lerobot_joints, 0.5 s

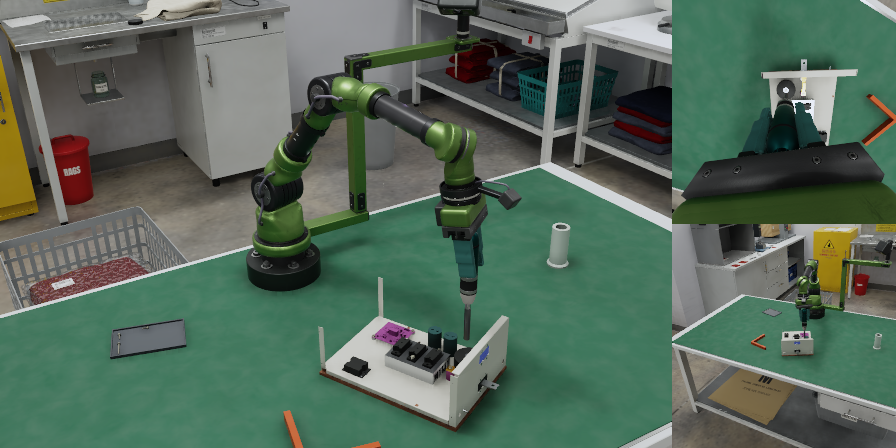R joints -18 32 -7 66 -18 88 129, 512 139 233, 13 10 -99, 58 -81 0, 32. Camera 1417 -569 905, -79 40 -46, 47 88 -4
{"j1.pos": -18.2, "j2.pos": 32.1, "j3.pos": -7.5, "j4.pos": 66.2, "j5.pos": -17.6, "j6.pos": 87.8, "j7.pos": 129.2, "grip.pos": 34}

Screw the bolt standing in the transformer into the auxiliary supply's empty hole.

{"j1.pos": -18.3, "j2.pos": 32.9, "j3.pos": -7.4, "j4.pos": 67.5, "j5.pos": -16.5, "j6.pos": 85.1, "j7.pos": 130.1, "grip.pos": 0}
